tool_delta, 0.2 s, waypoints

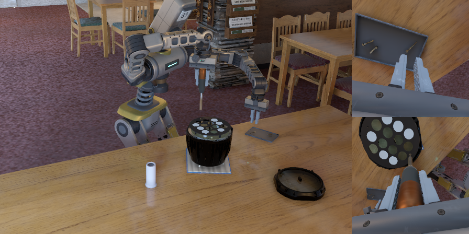R 128 635 1658, 0 100 0, -98 0 22, 31. L 424 918 1869, 0 100 0, -86 -1 51, 14. Base. Camera 991, 1 44 90, 100 -2 0

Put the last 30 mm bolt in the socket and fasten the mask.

R500500500500500500469 L502501505500500530500 B500500500
